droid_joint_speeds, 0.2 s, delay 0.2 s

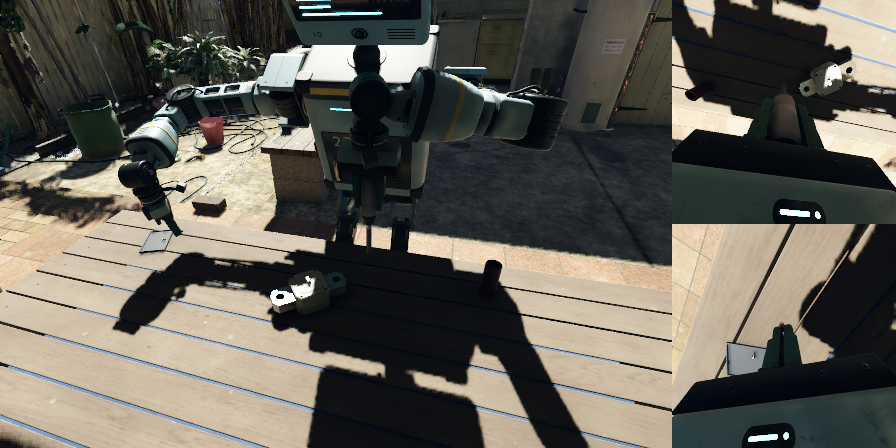R joints 81 85 -76 95 -83 78 -127, 368 -529 67, -16 16 -97, 72 69 0, 3. L joints 125 25 -82 97 -79 101 73, 480 90 313, 0 1 -100, -1 -100 -1, 33. Torso joints 426. Base. Camera 1108 221 690, -79 -26 -55, -28 96 -4

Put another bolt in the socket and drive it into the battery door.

[0.04, -0.32, -0.01, 0.07, 0.35, 0.07, 0.62, 0.95, -0.03, 0.00, -0.01, 0.01, -0.01, -0.02, 0.00, 1.00, 0.008, 0.000, 0.000, 0.00]
